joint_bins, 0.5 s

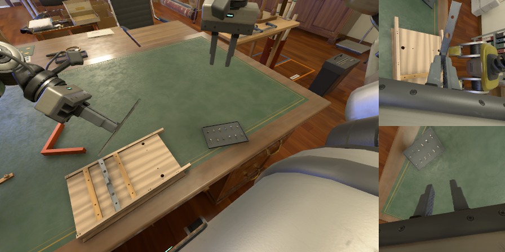R joints 120 71 -102 109 -76 100 -97, 391 -331 257, 3 1 -100, 69 72 3, 30. L joints 75 20 -72 76 -58 90 -37, 404 -22 180, -54 -53 -65, -83 22 51, 7. Torso joints 353. Base. Head -34 50. Camera 104 -43 462, 54 -36 -77, -55 -83 0

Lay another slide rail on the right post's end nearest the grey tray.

128 130 128 123 128 134 125 69 137 103 118 119 104 143 79 0 128 128 128 128 128 128
